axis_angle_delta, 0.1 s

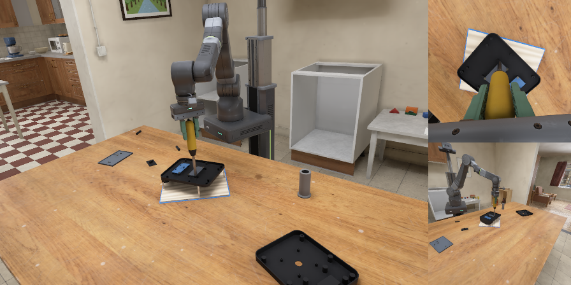R 502 397 231, -1 -1 -100, 99 -15 -1, 34. Base. Camera 931 1305 630, -46 -79 -40, -85 53 -8

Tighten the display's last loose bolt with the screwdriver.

position: 0.0 0.0 0.0; rotation: -0.94 -0.35 0.01 0.5; gripper: 0.0
